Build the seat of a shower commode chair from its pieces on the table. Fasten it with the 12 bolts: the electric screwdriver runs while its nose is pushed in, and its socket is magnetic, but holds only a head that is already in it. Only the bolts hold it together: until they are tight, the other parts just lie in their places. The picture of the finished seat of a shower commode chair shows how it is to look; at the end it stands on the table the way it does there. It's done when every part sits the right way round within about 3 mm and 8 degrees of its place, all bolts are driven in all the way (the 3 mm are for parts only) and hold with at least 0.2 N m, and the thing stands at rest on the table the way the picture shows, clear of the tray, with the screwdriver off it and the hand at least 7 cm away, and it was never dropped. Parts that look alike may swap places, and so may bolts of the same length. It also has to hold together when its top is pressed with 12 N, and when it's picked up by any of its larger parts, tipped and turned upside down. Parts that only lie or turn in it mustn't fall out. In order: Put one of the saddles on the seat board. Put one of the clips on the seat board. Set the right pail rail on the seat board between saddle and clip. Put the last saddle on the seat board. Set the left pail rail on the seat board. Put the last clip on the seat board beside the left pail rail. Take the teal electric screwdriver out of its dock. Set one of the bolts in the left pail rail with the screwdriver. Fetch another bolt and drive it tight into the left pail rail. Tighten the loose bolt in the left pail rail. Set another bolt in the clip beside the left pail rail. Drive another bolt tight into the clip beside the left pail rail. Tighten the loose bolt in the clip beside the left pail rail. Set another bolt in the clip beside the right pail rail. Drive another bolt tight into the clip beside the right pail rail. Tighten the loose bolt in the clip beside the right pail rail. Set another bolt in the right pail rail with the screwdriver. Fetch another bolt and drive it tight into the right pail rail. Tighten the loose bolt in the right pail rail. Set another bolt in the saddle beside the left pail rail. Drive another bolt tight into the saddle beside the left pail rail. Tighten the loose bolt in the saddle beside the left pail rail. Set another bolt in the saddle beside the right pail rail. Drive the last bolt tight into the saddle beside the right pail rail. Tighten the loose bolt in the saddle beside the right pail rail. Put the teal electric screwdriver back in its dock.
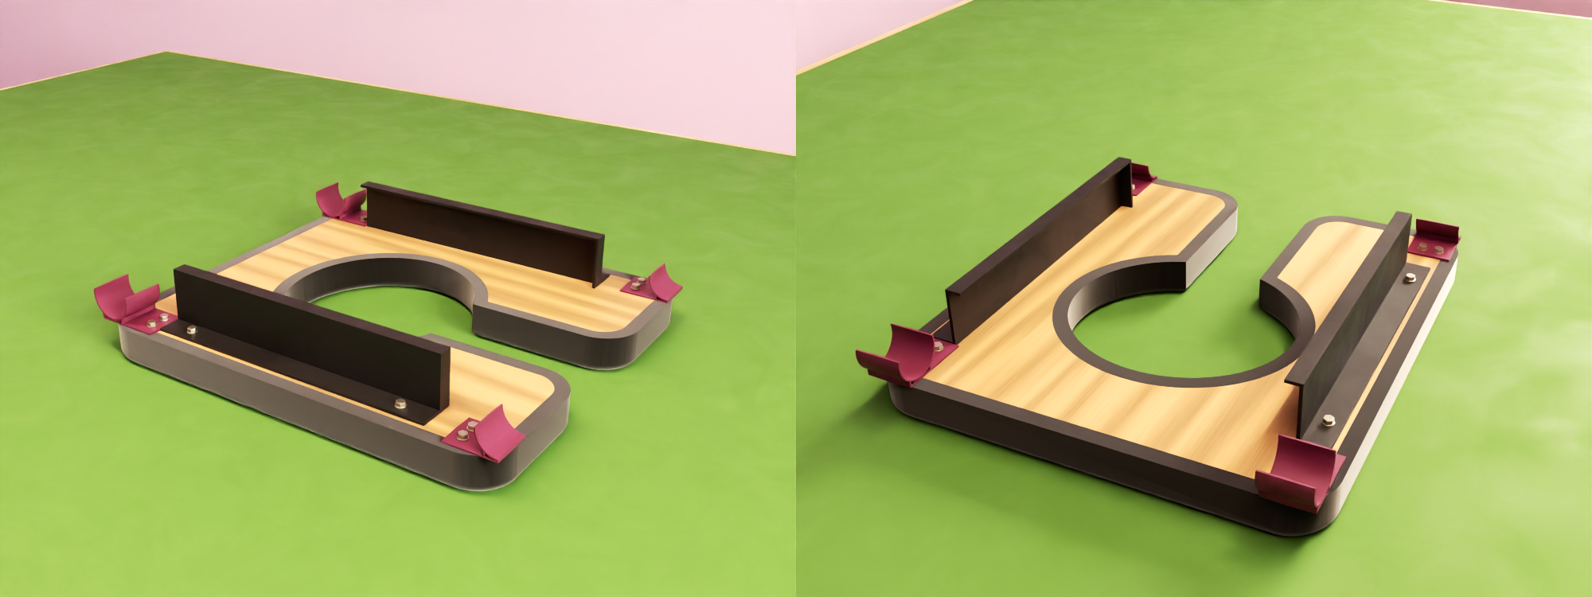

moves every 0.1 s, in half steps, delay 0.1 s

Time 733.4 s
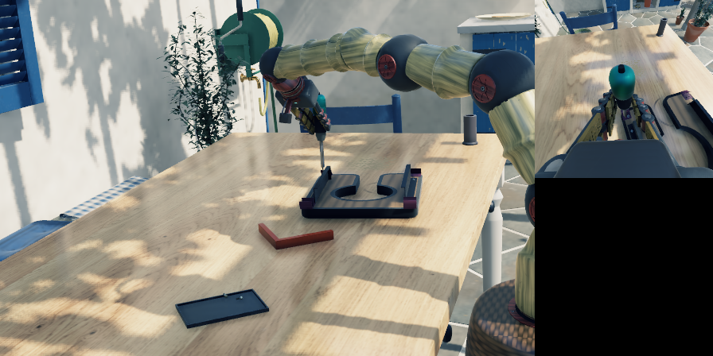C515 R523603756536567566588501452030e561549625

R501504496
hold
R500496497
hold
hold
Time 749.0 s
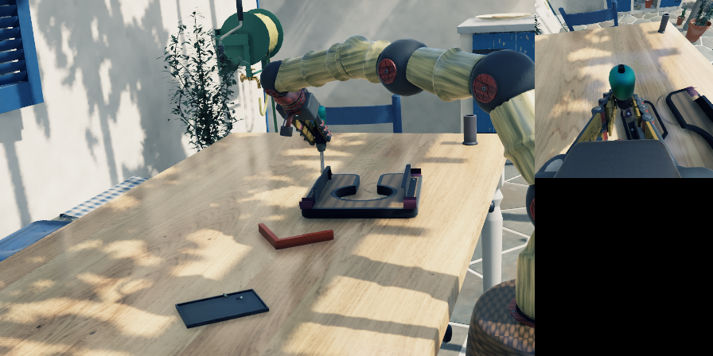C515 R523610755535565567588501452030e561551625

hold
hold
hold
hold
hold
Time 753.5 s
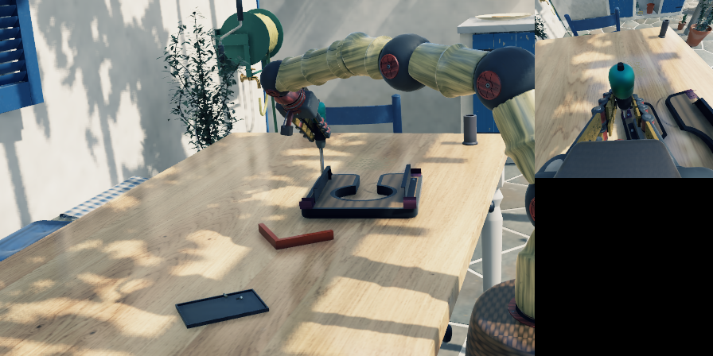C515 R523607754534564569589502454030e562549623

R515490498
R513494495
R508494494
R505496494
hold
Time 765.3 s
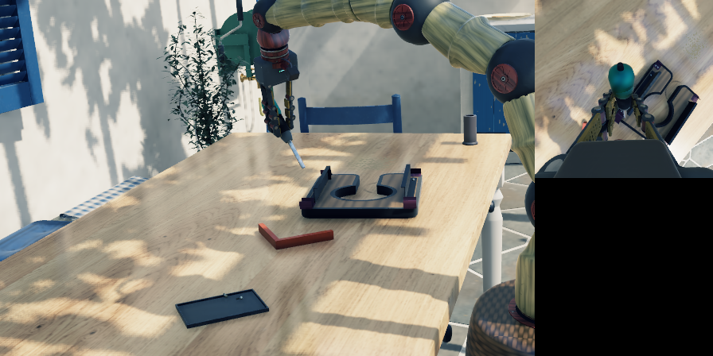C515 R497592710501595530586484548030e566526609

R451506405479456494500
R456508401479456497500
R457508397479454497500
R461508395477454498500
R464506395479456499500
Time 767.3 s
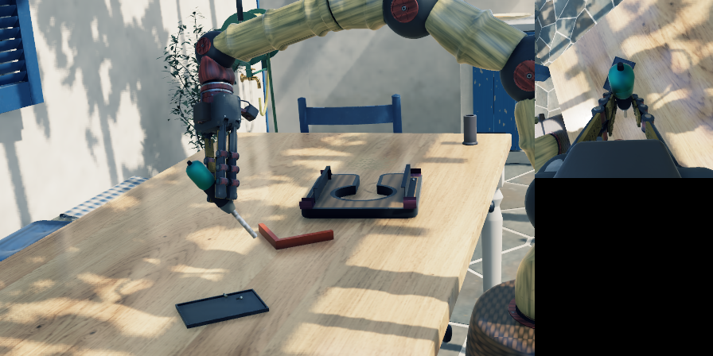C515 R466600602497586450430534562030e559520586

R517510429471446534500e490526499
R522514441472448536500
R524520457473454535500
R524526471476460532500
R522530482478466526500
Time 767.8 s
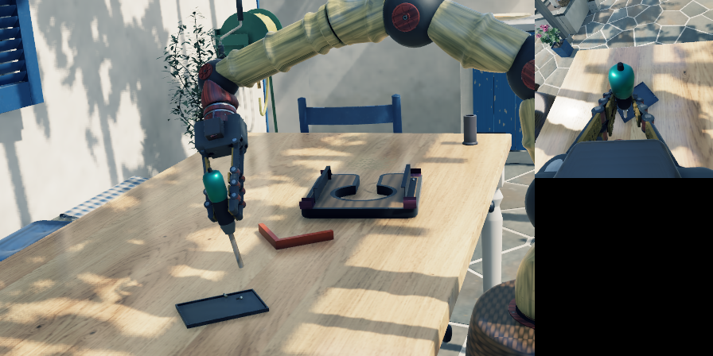C515 R470603584501571430402516515030e559524585

R518528492485476519500
R511522500492488512500
R509512503
R506506503
hold
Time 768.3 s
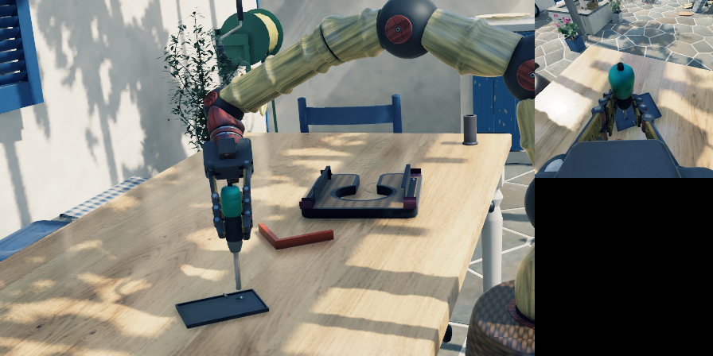C515 R473610582504563423400501496030e557528587

hold
hold
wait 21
R501496501
R501502501499498499500
R501508501
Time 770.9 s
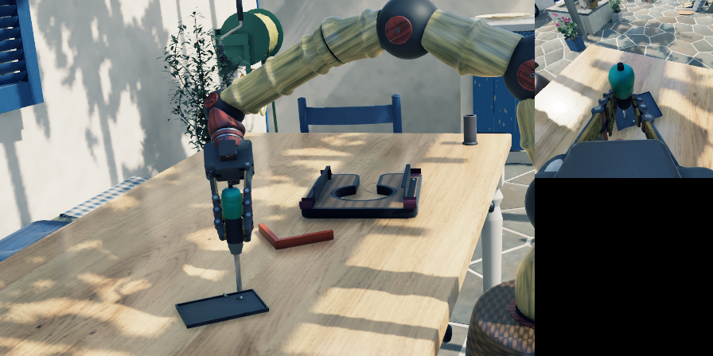C515 R473611582504563423400502496030e557529587

R501510501
R503508500
R503504500
R503502500500506500500
R506498500500520500500
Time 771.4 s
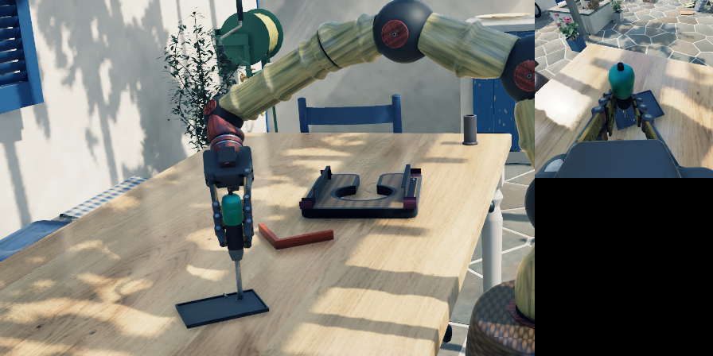C515 R473614582505563423400502495030e555530588

R511498500501532501500
R513496498501538501500
R513496498501540499500
R510496498500542497500
R510496498500544500500
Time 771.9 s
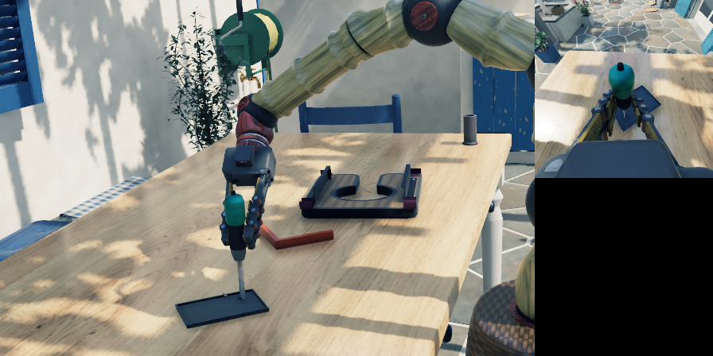C515 R475614581481563425404502527030e567524584

R513496498500544500500
R514496497500546500500
R511496497500546500500
R510496495500544500500
R510496495501542499500
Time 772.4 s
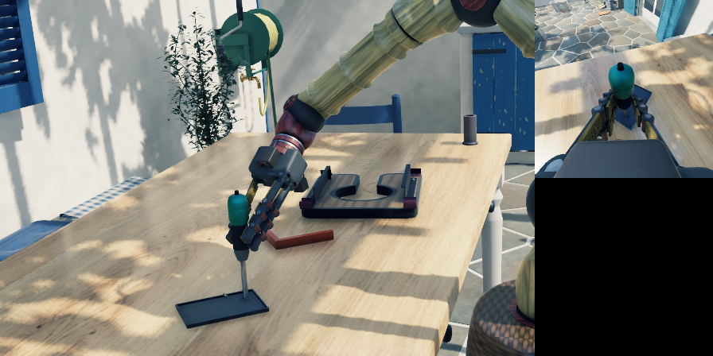C515 R478614581451563439423502564030e585517574

R510496495501542499500
R508496497500542500500
R508496497500542500500
R507496496500538500500
R507496496499532499500
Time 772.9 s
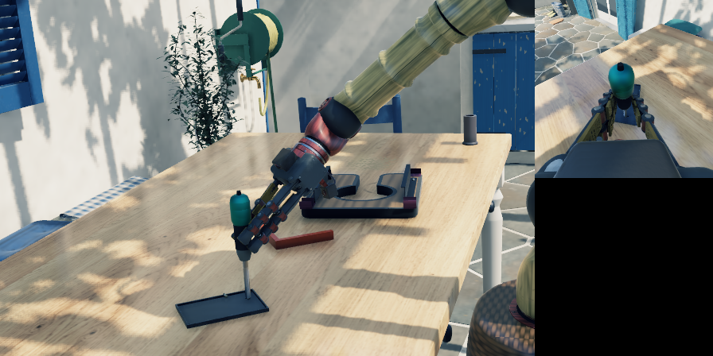C515 R479614580432563463453502588030e601513563

R506490497499518499500
R503484497501502499500
R497480494507486498500
R497482489513470495500
R495488479521454489500
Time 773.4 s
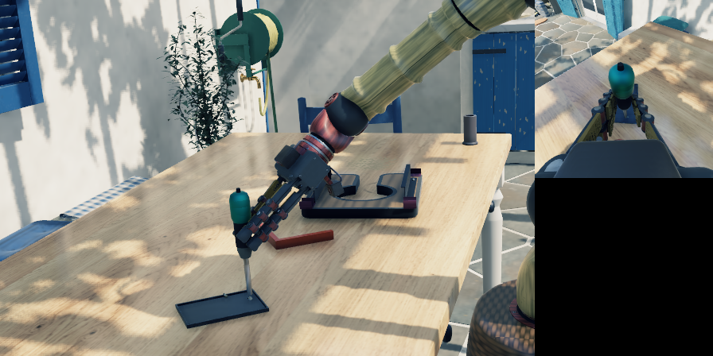C515 R479612578432566468457500590030e606512559

R495494473526444486500
R496496469529442486500
R499498466529442486500
R503500462532442486500
R506504462534444488500
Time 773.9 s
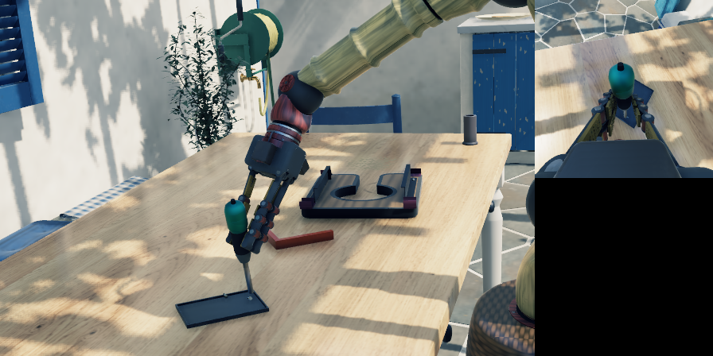C515 R478612570461583460418489557030e595509563

R510506463535444486500
R513508463538444486500
R517514464539446487500
R519518465541450489500
R523522467541452489500
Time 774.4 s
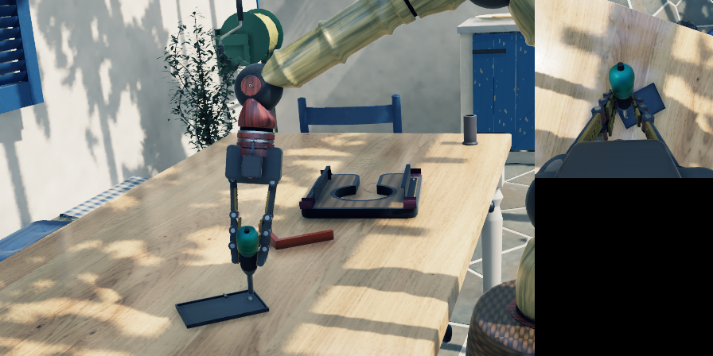C515 R481617559491598483400491501030e584508559

R524520471539456490500
R525520476534464493500
R521516484527474495500
R512508492514486500500
hold
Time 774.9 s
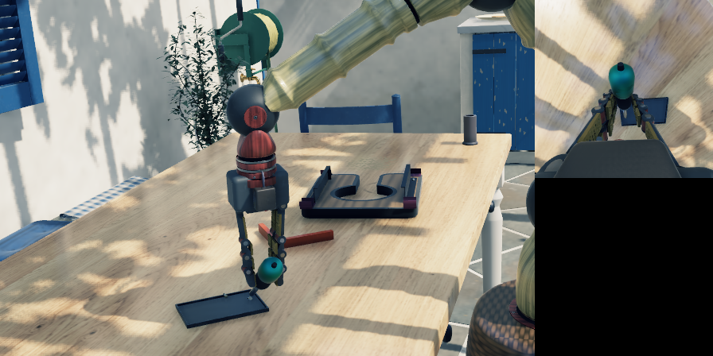C515 R486623553498600510404501471030e583509554

hold
R501494501499500499500
hold
hold
hold
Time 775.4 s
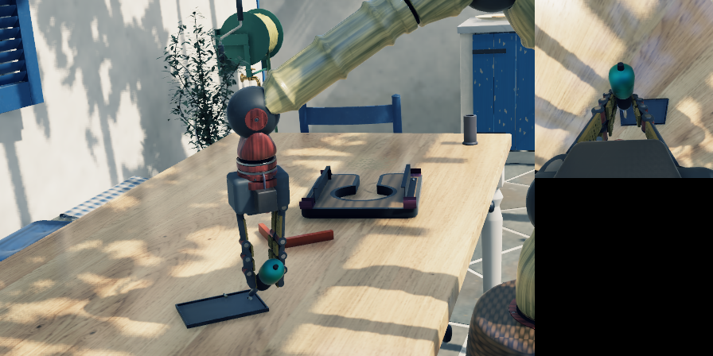C515 R486623554498600509404501471030e582509554

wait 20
R504496501501496499500
R509496505501488496500
R512498508503480494500
R516498512503474491500
R517498511504472490500
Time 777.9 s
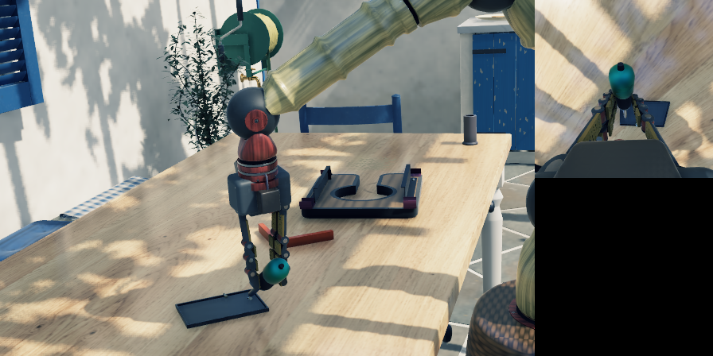C515 R487623555501599511408505461030e582509554

R514500508505474488500
R510502504507480487500
R504504501507486487500
R500502500505490491500
R499500504
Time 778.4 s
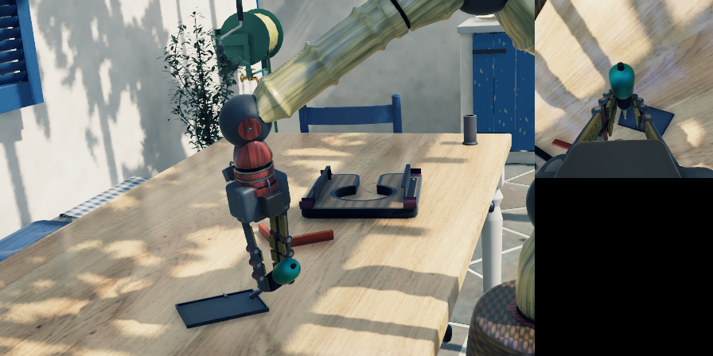C515 R490625556509598516419517445030e578510553

R500496508
R500494508499500499500
R500494506
R499498504
R502498504
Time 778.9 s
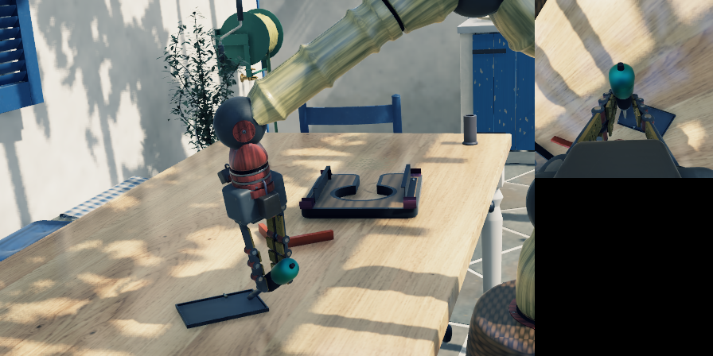C515 R489625557510598517420518443030e576511553

R502498504
R502498504497504506500
R502498507492512514500
R503498508487518523500
R505498510483520527500
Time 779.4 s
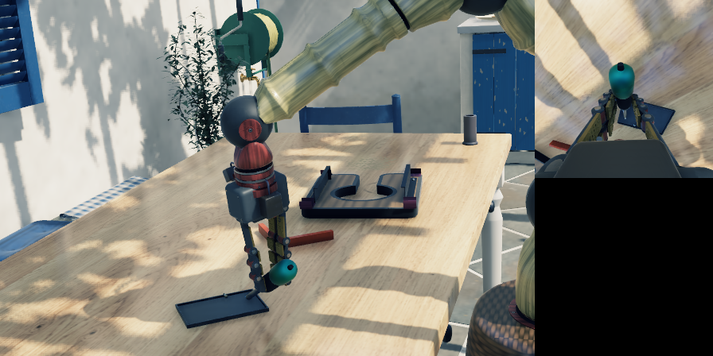C515 R488626559504599514416511447030e579510554

R503496508481522529500
R500498508483524527500
R499498507483526527500
R500498506484524526500
R502496504486518517500
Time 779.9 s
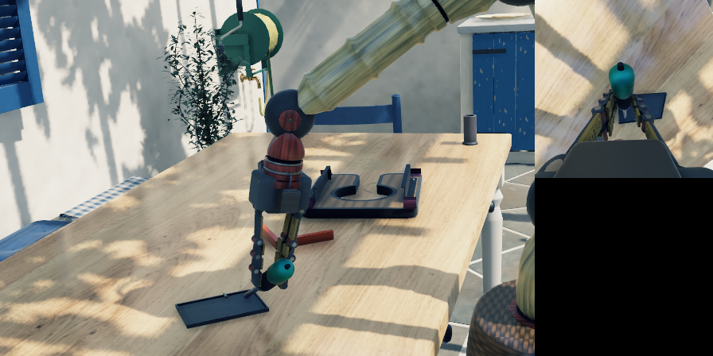C515 R488626560478598501408480467030e594508556

R499496504497502497500
R495496506509488478500
R490498505515480470500
R493496502516478468500
R496496502514478467500
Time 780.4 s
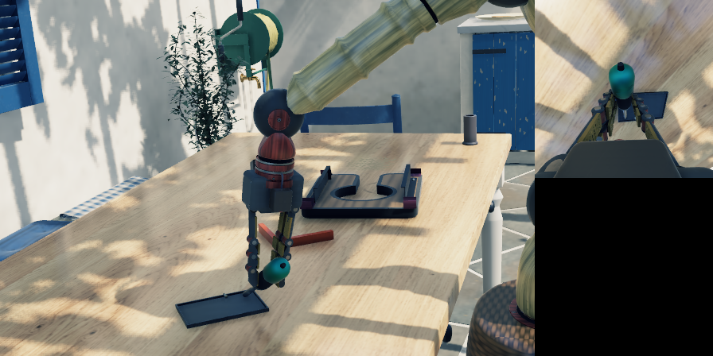C515 R486626562488599505408491462030e590508556

R496496504512482473500
R495496509508490483500
R499494510
R500494508500498497500
hold
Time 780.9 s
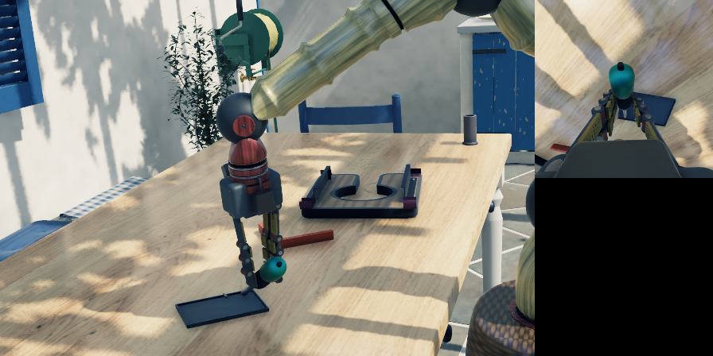C515 R485625563504599512412509453030e577510555

R499494504
R499492504
R500490506
R499490507
hold
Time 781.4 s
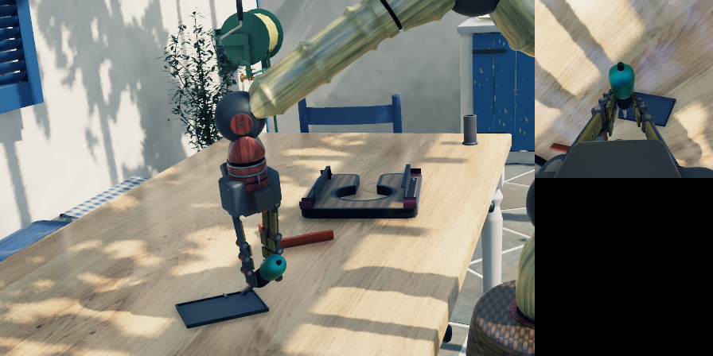C515 R485625563505599511413510452030e576510556

hold
R501490501
R503486497
R501478490
R497476486
